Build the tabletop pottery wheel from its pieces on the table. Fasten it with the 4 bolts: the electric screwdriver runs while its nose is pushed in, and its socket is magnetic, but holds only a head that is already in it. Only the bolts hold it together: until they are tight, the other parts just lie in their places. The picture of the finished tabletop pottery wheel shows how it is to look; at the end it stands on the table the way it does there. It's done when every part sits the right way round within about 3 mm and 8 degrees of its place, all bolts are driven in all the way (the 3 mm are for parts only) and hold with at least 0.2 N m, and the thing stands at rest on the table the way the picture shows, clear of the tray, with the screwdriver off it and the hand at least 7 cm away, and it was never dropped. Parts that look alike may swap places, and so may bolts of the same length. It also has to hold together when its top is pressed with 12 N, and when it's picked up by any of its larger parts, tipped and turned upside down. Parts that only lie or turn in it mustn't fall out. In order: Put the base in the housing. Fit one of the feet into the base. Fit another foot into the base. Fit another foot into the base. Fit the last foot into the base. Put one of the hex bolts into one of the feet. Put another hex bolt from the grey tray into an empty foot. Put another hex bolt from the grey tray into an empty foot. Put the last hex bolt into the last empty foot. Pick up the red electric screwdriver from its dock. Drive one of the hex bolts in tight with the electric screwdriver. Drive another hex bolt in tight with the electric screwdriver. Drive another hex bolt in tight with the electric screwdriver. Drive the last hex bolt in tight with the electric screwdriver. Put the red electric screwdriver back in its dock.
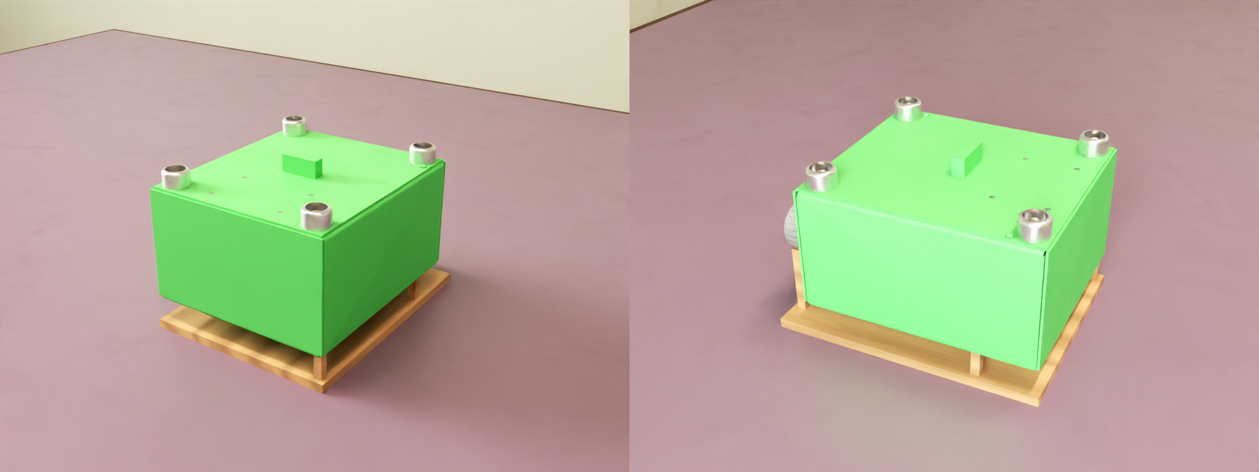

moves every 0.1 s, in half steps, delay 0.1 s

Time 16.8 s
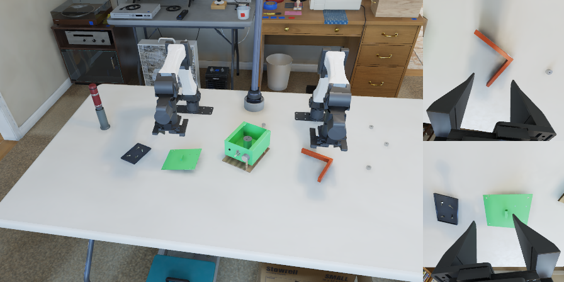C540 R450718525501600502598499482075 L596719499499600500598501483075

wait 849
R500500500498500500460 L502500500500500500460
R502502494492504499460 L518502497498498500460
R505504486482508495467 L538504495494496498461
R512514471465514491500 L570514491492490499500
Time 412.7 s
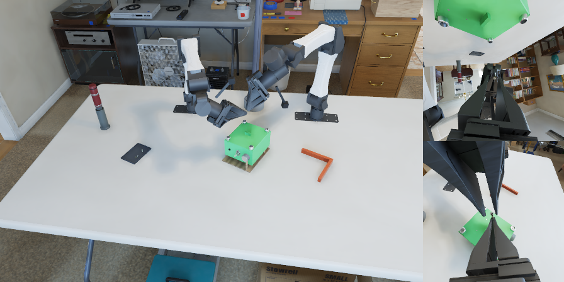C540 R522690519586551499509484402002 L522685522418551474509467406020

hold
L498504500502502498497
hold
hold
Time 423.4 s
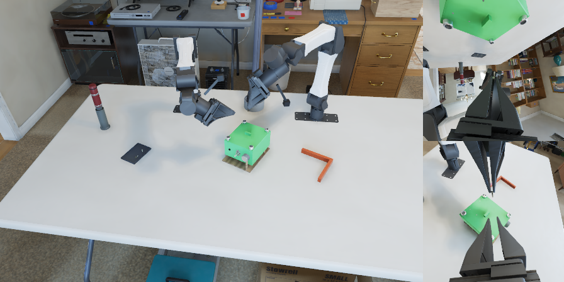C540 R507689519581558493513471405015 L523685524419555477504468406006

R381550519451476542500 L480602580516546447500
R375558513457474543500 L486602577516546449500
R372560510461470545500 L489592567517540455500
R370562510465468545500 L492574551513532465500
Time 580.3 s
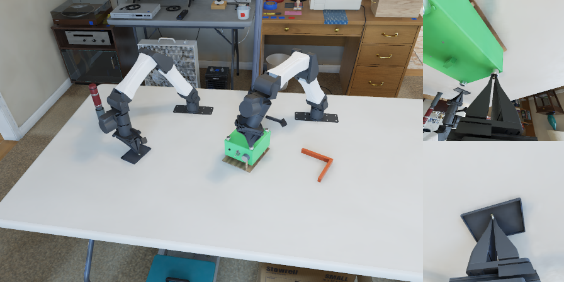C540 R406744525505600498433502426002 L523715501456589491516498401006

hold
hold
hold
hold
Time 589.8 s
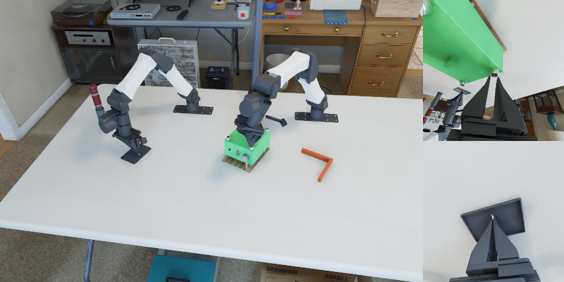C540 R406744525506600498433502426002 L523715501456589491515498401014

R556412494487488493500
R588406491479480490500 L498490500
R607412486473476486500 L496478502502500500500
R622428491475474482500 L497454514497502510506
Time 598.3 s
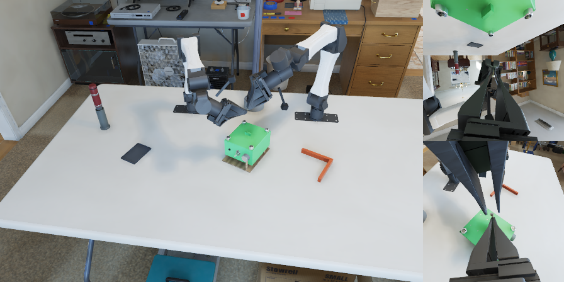C540 R522689520585552499509483402002 L523684522413541474516472405020

L494504502
L496502500500502498487
hold
hold
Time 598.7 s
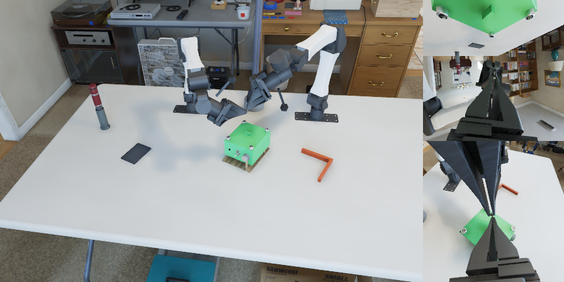C540 R522689520585552499509483402002 L522685522412541475514472405006

L498502498500500500497
L498500498
hold
L496502498500502498506
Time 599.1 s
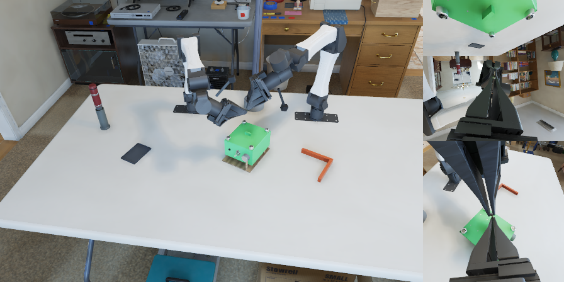C540 R522689520585552499509483402002 L522685522412541475514472405006

hold
hold
L498500498500500500500
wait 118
R502500502500500500514
R498500500500500500513 L498498498
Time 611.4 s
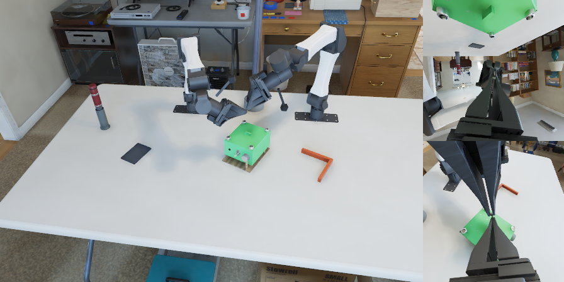C540 R522689520585552499509483402002 L522685522412541475514472405006

R496498500 L500496500
hold
hold
hold
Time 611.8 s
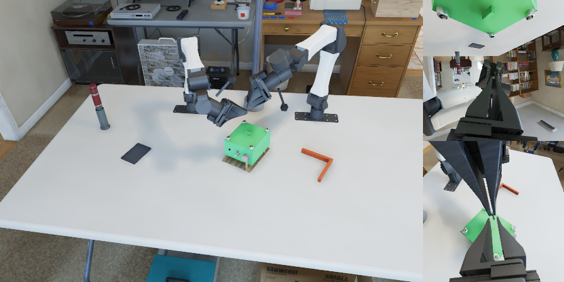C540 R521689520585552499509484402015 L522685522412541475514472405006

R496494498
R482486495500502498500
R463476493494502498540 L500494500
R433474491478508506540 L500482506500502498500
R407480489461512517535 L495478510502506494500
R387490486446516528500 L472510502508510479500
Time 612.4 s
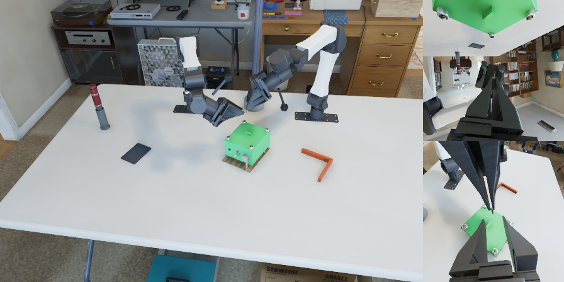C540 R514687518584553493506478403058 L522684523413542476513472405006

R377502485440518535500 L443554492515514465500
R373512485443520538500 L421592484521518454500
R369518486447520542500 L416606482522522450500
R369520490453520544500 L425600486523522452500
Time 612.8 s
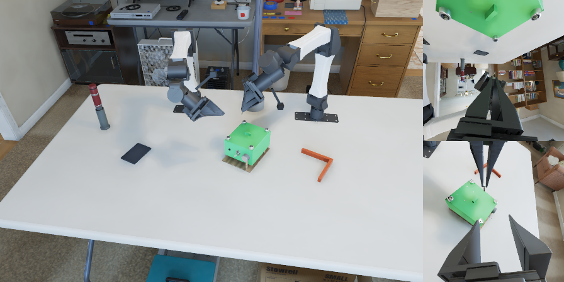C540 R496687515573561469503451413060 L515689521418556484503477403006

R369520496459518543500 L433588489519518458500
R370518500463518543500 L449576494516514467500
R370516504467518543500 L468566498512510475500
R369516512471518542500 L484558497509506481500
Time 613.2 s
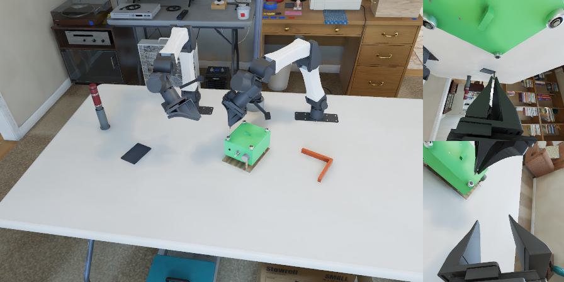C540 R474690513553565446509432427060 L503704519433574500489489401006

R369518518475518542500 L492548497507502485500
R371518522479518540500 L496534496
R371516524481518540500 L498520496
R368514530483518541500 L498510496
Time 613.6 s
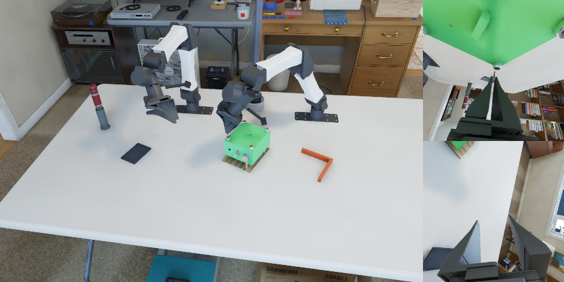C540 R453693515531566431518425436060 L501711518439579504486495401006

R369510540485518541500 L498506496500500498500
R369508548487518541500 L500506496
R374508554489518543500 L500508496
R378510559491518543500
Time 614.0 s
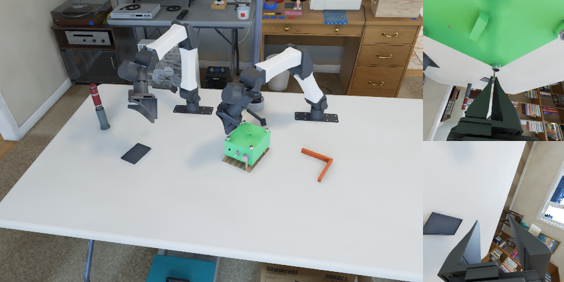C540 R431696520509564423529425441060 L501712518439579504486495401006

R383512565493520543500 L500508496
R383510573495520542500 L502508496
R388508579499522544500
R390508586501524546500
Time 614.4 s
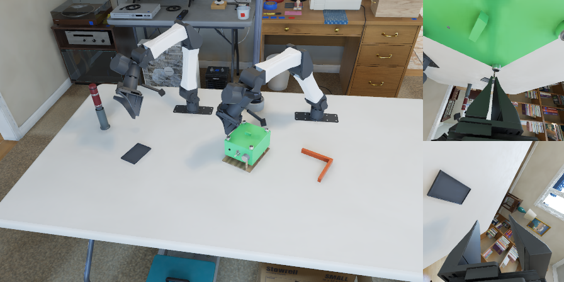C540 R408698532482559421541432440060 L501712517439579504486495401006

R394510590503526546500
R399512592506526548500
R403514592508528548500
R407516595512532549500
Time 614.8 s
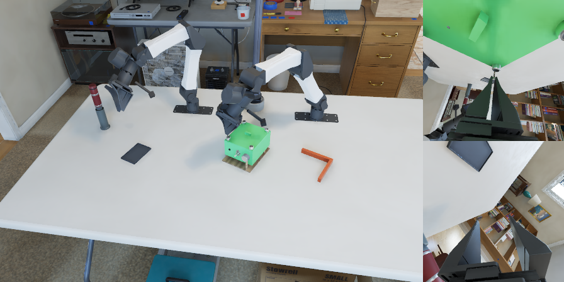C540 R392699545459553426548443433060 L501712517440580504486495401006

R411516599516536553500 L500508498
R413516603520540555500
R414516605524542554500
R421520596526542548500 L500508494
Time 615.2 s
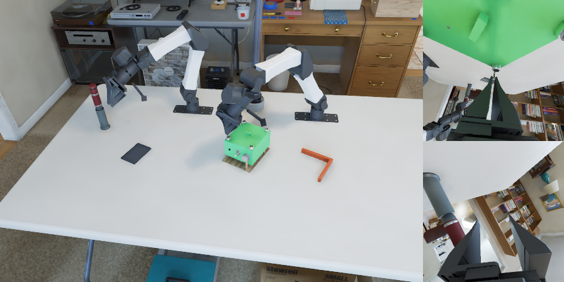C540 R376702560432543441547463420060 L501712518440580504486495401006

R434522581525538538500 L500510496
R452518556520530529500
R467516537516522521500 L500508496
R484516521511514511500
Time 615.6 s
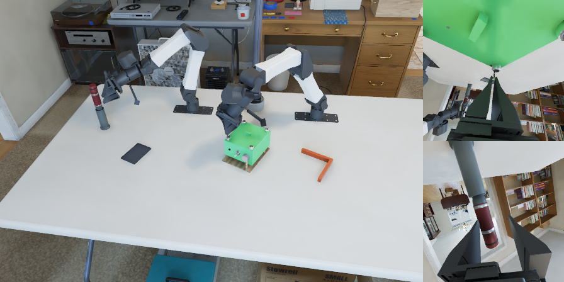C540 R364705574412529463534486407060 L501712517440580504486495401006

R493514511
hold
hold
hold
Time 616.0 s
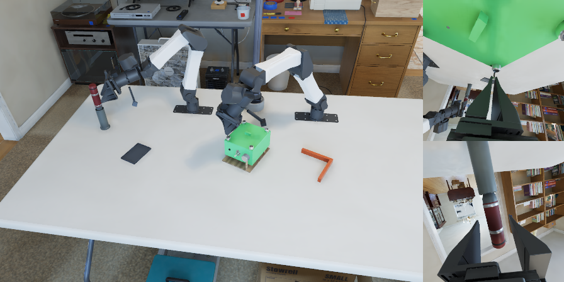C540 R362706577408526470529491405060 L501712517440580504486495401006

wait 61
R496506498 L502504496500498498500
R480502498500500502500 L508496493
R464498495 L509488489498496500500
R447498490 L509486489
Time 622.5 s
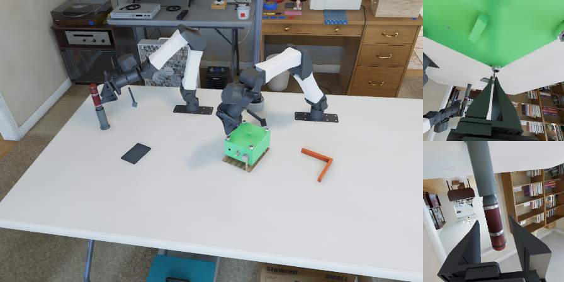C540 R361707577409527470529491405060 L502712517440580504487495401006

R441496488 L507490491498496500500
R445496490 L506504494500498498500
R460498495500500506460 L502516494502498496500
R476500498500500504460 L502516496
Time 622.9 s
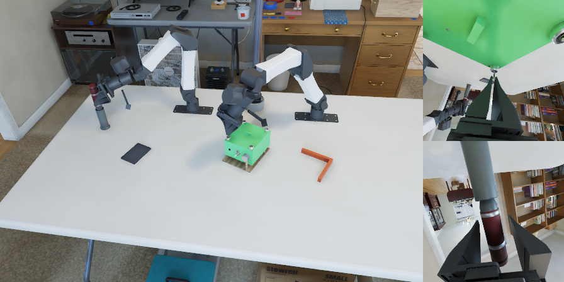C540 R353708575409527470529491405060 L502712516440580504488495401006

R486500499500500502460 L500516496502500496500
R492500497500498500490
R492500499500498500490 L502516496
R494500496500498500490
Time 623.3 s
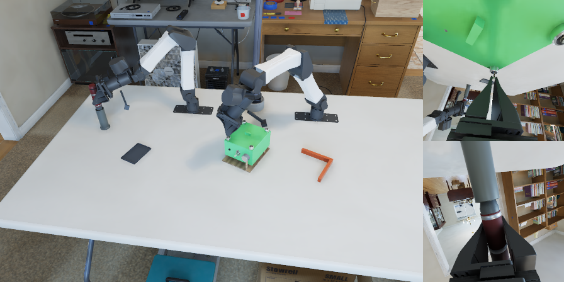C540 R352708575408527470528491405034 L502713516441580504487496401006

R494502494 L500512498
hold
R494502496 L502510496
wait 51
L500496500500498500500
L500484504500496502500
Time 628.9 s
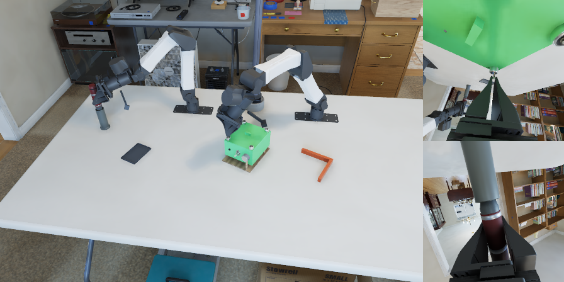C540 R352708575408527470529491405034 L502713516441580504487496401006

L500482504
L502484502500496502500
L500498500502496500500
L498514500504498498500
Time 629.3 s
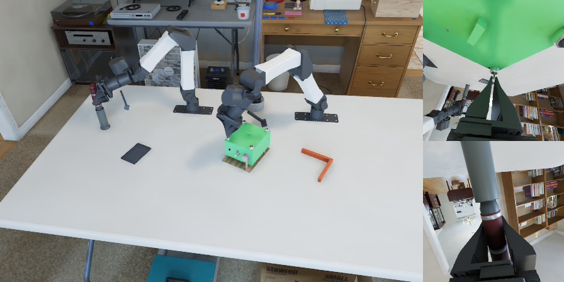C540 R352708575408527470529491405034 L502713517441580504489497401006

L498520500504500496500
hold
L498518498
hold
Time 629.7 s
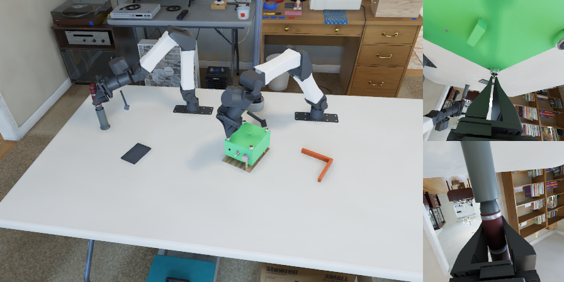C540 R352708575408527470529491405034 L502714517441581504489498401006

hold
hold
hold
hold
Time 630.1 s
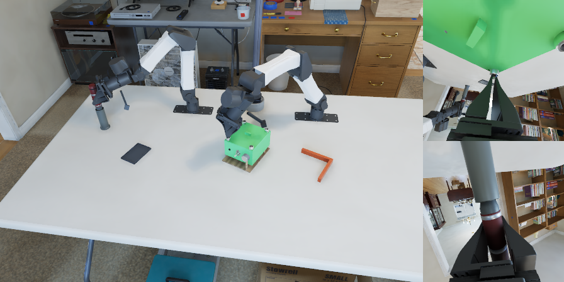C540 R352708575408527470529491405034 L502715517441581505489498401006

hold
hold
hold
hold
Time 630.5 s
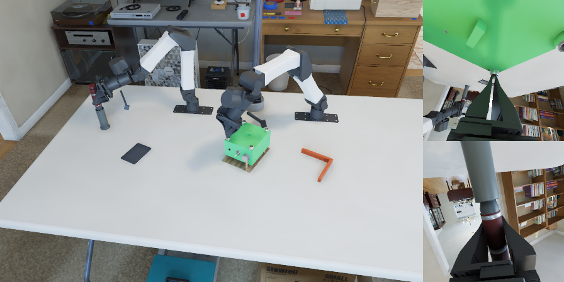C540 R352708575408527470529491405034 L502715517441581505489498401006

hold
hold
hold
hold
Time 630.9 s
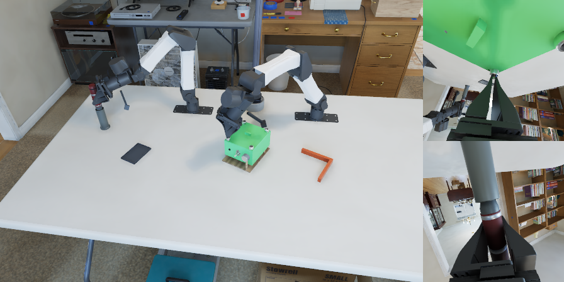C540 R352708575408527470529491405034 L502715517441581505489498401006

hold
hold
hold
hold
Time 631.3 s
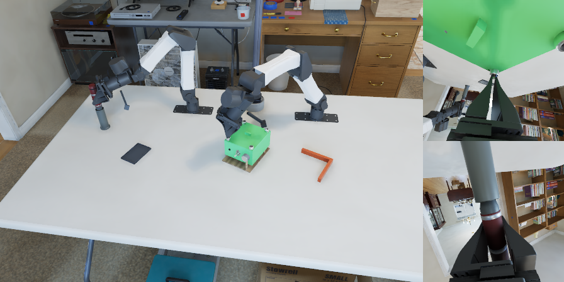C540 R352708575408527470529491405034 L502715517441581505489498401006

hold
hold
hold
hold
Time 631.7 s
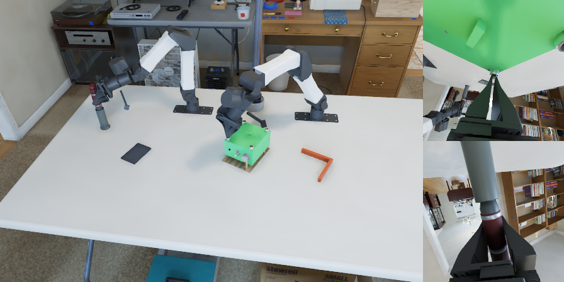C540 R352708575408527470529491405034 L502715517441581505489498401006

hold
hold
hold
hold
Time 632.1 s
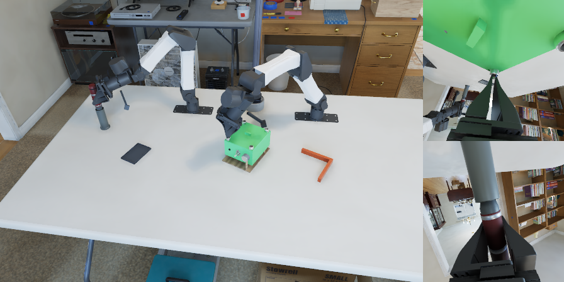C540 R352708575408527470529491405034 L502715517441581505489498401006

hold
hold
hold
hold
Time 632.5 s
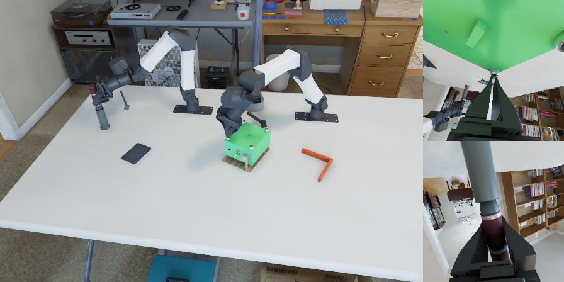C540 R352708575408527470529491405034 L502715517441581505489498401006

hold
hold
hold
hold
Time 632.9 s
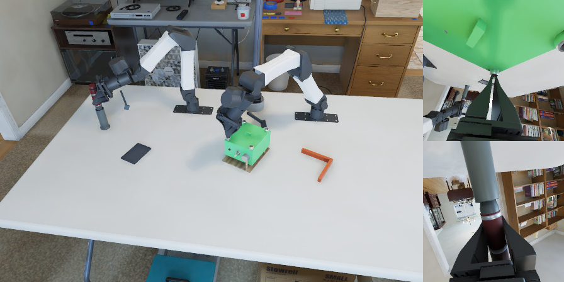C540 R352708575408527470529491405034 L502715517441581505489498401006

hold
hold
hold
hold
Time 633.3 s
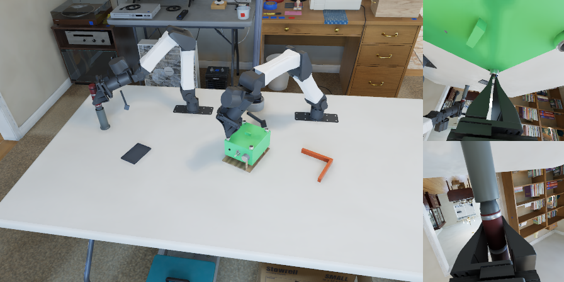C540 R352708575408527470529491405034 L502715517441581505489498401006

hold
hold
hold
hold
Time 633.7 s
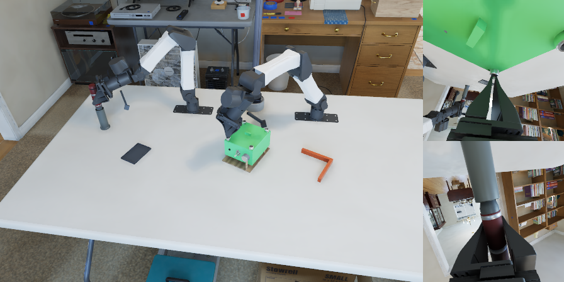C540 R352708575408527470529491405034 L502715517441581505489498401006

hold
hold
hold
hold
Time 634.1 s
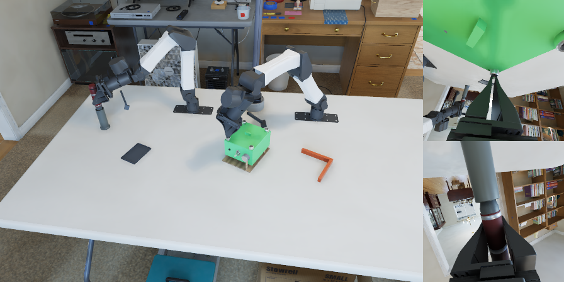C540 R352708575408527470529491405034 L502715517441581505489498401006

hold
hold
hold
hold
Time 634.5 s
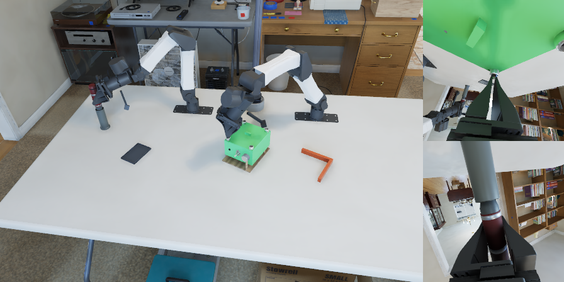C540 R352708575408527470529491405034 L502715517441581505489498401006

hold
hold
hold
hold
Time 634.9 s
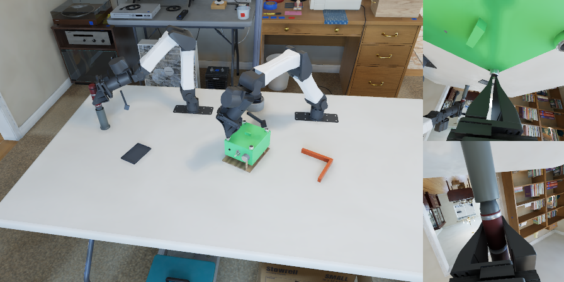C540 R352708575408527470529491405034 L502715517441581505489498401006

hold
L500506500502500498515
L500500500500500500508
L498498500
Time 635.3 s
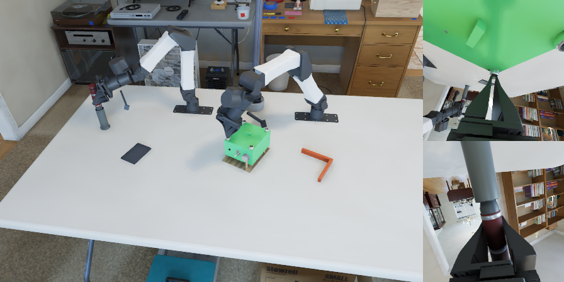C540 R352708575408527470529491405034 L502715517441581505489498401016

hold
hold
hold
L502492498
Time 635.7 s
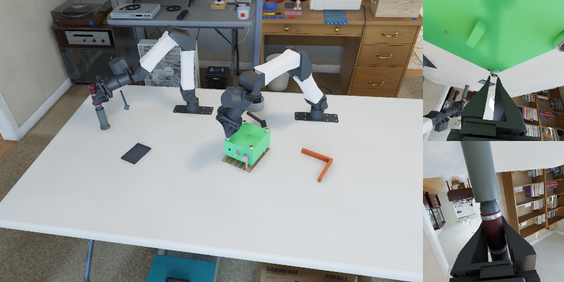C540 R352708575408527470529491405034 L502715517441581505489498401014

L506480496502498498500
L521468490502494500500
L552458476500484506500
L585462462499476508500
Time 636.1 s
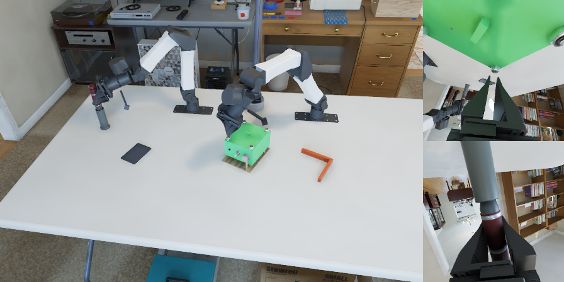C540 R352708575408527470529491405034 L503711516441581504491498400014

L611468458497470510500
L619476455497470510500
L621482453495472510500
L623484453497472510500
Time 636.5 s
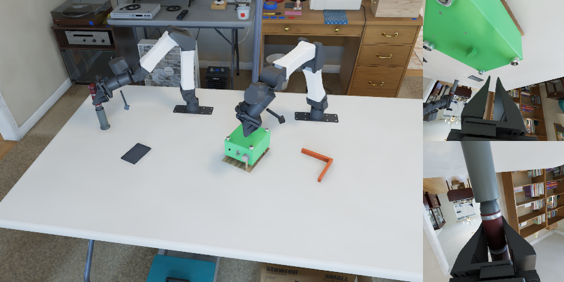C540 R352708574408527470529491405034 L522708508439579493508497400014

L625486453497472508500
L623486457497472508500
L613486459496474506500
L596488467494478506500
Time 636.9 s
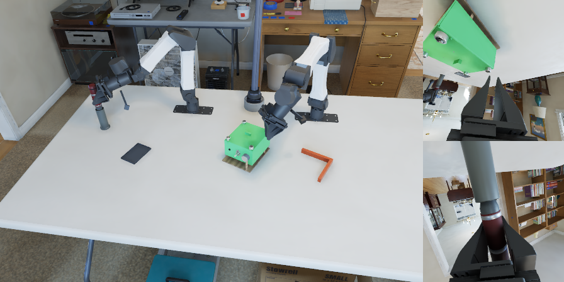C540 R352708575408527470529491405034 L543706499438576481525496403014

L566490475494484506500
L543492485496490504500
hold
L508494497
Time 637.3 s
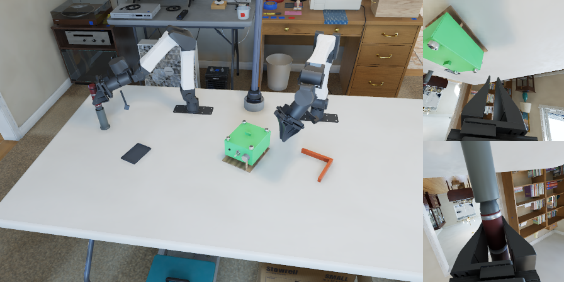C540 R352708575408527470529491405034 L554706495439575474534496406014

hold
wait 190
R492470495497500508500
R487412491494498521500
R485360491492500525500
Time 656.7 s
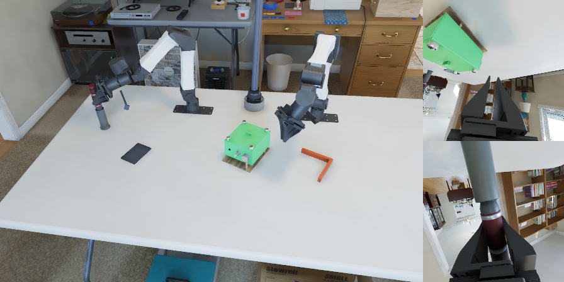C540 R352708574408527470529491405034 L554706495439575474535496406014

R487314491492500527500
R489280491490500531500
R491264491
R503270482490494533500
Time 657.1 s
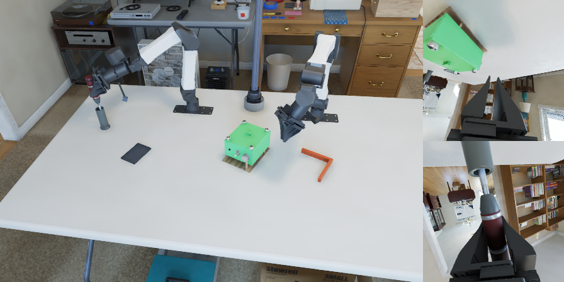C540 R352694574409528470529491405034 L554706495439575474535496406014

R524292466492482531500
R552338446496466526500
R583394428498452522500
R602430416497442518500
